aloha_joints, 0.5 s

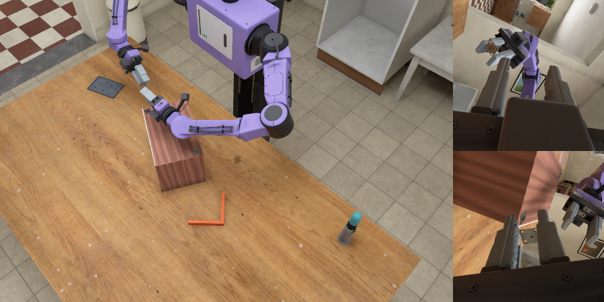R joints 119 80 36 127 -11 -38 -16, 393 -135 992, 11 91 -41, -29 42 86, 23. L joints 82 52 75 108 26 -41 -7, 455 -9 1052, 0 -100 -1, 26 -1 97, 44. Torso joints 786. Base. Camera 929 951 2122, -39 -44 -81, -74 67 0
[1.434, 0.901, 1.304, 1.892, 0.461, -0.711, -0.129, 0.47, 2.079, 1.388, 0.627, 2.217, -0.188, -0.667, -0.278, 0.25, 0.786, 0.000, 0.000, 0.000]

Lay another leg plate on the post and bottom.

[1.416, 0.881, 1.320, 1.891, 0.459, -0.684, -0.145, 0.47, 1.781, 1.193, 0.905, 2.137, 0.616, -0.704, -0.321, 0.22, 0.786, 0.000, 0.000, 0.000]
